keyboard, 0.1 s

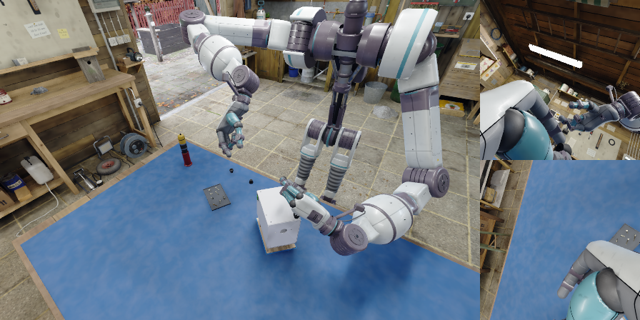R -44 446 604, 20 38 -90, -66 73 16, 21, tips 21 29 153, 23 87 155, 9 54 93. L 130 550 534, -43 0 90, 72 61 34, 3, tips 22 -41 153, 24 -73 154, 9 -56 78. Base. Camera 843, -3 64 77, 100 5 0

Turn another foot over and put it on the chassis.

R> d21 f7 s8 q3 l1 x1 L> a8 r7 s9 i4 q1 j1 x3
